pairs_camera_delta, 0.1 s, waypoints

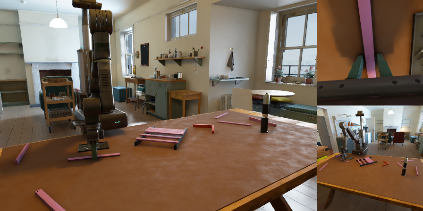R -289 225 988, 2 98 18, -24 -17 96, 31. Base. Camera 415, -1 -98 -19

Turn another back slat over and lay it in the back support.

position x=+0 y=+0 z=+0 rotation rx=+0.3 ry=+0.1 rz=-0.8 grip=-11 | base forward=+0 left=-1 turn_left=+0.0
